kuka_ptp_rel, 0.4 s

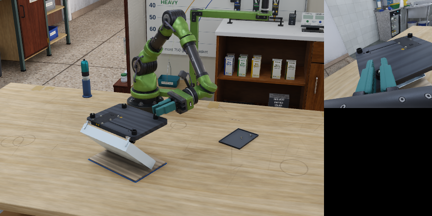R joints -54 36 -5 103 -110 99 -73, 433 181 200, 72 -68 -17, -68 -73 2, 14. Camera 1824 575 840, -88 -24 -40, -26 97 -1

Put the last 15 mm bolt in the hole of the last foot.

PTP_REL {A1 -0.21, A2 -0.31, A3 -0.04, A4 0.07, A5 0.06, A6 0.20, A7 -0.31}
